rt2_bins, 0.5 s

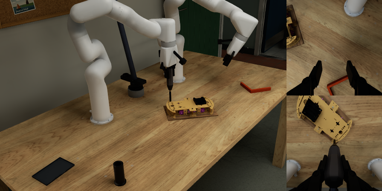R 284 -18 217, 1 2 -100, -3 -100 -2, 33. L 400 381 190, -39 -22 -89, -49 87 0, 60. Camera 1227 -1187 815, -63 64 -44, 73 68 -6

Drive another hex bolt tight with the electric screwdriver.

0 128 129 127 128 128 128 255 128 128 128 128 128 128 84
